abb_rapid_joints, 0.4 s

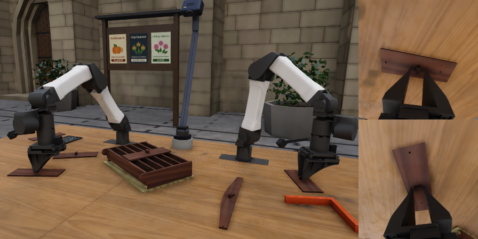R joints -2 38 76 66 90 -114, 505 -357 22, -1 0 -100, -93 -37 0, 26. L joints -64 8 120 53 90 44, 199 514 21, 0 -1 -100, -95 -32 0, 31. Camera 1119 433 368, -91 -37 -19, -38 93 1
T_ROB_R: MoveAbsJ [-2.3,38.0,76.5,65.9,89.8,-114.2], vmax, fine, tool0;
T_ROB_R: g_MoveTo 26.4;
T_ROB_L: MoveAbsJ [-64.0,7.8,119.6,53.0,89.7,44.4], vmax, fine, tool0;
T_ROB_L: g_MoveTo 30.7;

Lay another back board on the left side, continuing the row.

T_ROB_R: MoveAbsJ [-2.3,37.7,76.4,65.8,89.8,-114.3], vmax, fine, tool0;
T_ROB_R: g_MoveTo 11.5;
